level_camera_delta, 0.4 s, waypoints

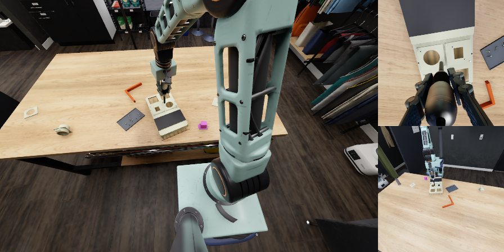R -132 491 502, -16 98 14, -84 -6 -54, 31. Base. Camera 1428, 0 87 50, 100 0 0

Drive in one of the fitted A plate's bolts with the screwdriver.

R530494498489555491489 B500500500
